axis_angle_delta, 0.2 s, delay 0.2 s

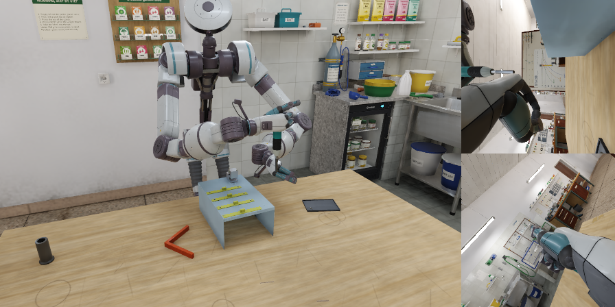R 689 146 438, -55 84 2, 84 54 2, 0, tips 84 118 98, 32 49 81, 7 49 83. L 725 184 151, 69 64 -35, -72 54 -43, 0, tips 24 -50 133, 28 -65 135, 9 -55 81. Base. Camera 1754 -470 752, -88 30 -37, 33 94 -1

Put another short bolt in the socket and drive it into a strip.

right position: -1.0 4.3 0.8; rotation: -0.78 -0.51 -0.37 0.6; thumb: 0.0 0.0 0.0; index: 0.0 0.3 -0.6; middle: 0.0 0.3 -0.8
left position: -0.2 -2.6 1.9; rotation: 0.71 -0.04 -0.71 21.1; thumb: 0.0 -0.2 -0.1; index: 0.1 0.3 -0.1; middle: 0.0 0.0 0.0
base: 0.0 0.0 0.0
